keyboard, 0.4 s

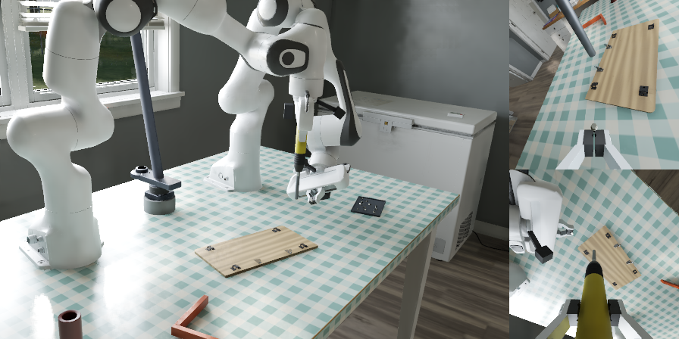R 144 324 1300, 0 100 0, -4 0 -100, 30. L 204 540 1377, -24 49 -84, -77 43 47, 2. Camera 635, 2 31 95, 100 -5 0

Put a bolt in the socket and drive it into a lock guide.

R> x30 L> a26 r4 s26 k3 q6 j15 x2
